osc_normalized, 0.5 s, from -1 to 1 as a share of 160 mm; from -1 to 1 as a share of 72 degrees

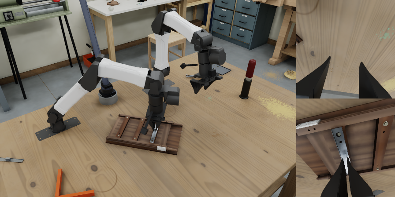R 382 26 47, -18 19 -97, -76 -64 2, 7. L 350 328 119, 25 -1 -97, 0 100 0, 62. Camera 1027 -464 782, -67 47 -58, 59 81 -2

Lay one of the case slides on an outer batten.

[0.000, -0.003, -0.018, 0.001, 0.002, -0.002, 0.93, 0.000, 0.000, 0.000, 0.000, 0.000, 0.000, -0.66]
